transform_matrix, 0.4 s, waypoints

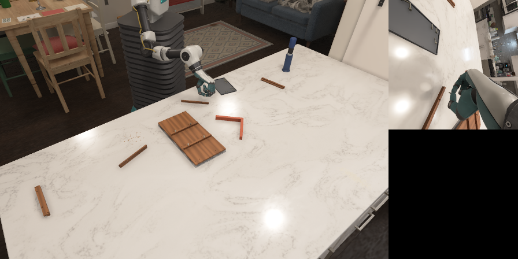R 579 -510 42, 5 -46 -89, 98 21 -5, 0, tips 17 39 106, 19 52 108, 7 43 72, -10 40 64, -21 39 58. Base. Camera 993 -1549 832, -31 67 -67, 91 41 -1
matrix: -0.212 0.976 0.050 0.579 0.865 0.211 -0.456 -0.510 -0.455 -0.053 -0.889 0.042; gripper: 0.000; thumb: 0.017 0.039 0.106; index: 0.019 0.052 0.108; middle: 0.007 0.043 0.072; ring: -0.010 0.040 0.064; little: -0.021 0.039 0.058
base: 0.000 0.000 0.000

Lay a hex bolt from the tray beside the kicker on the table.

matrix: -0.261 0.963 0.065 0.578 0.845 0.261 -0.467 -0.518 -0.467 -0.067 -0.882 0.044; index: 0.019 0.051 0.108; middle: 0.007 0.044 0.072
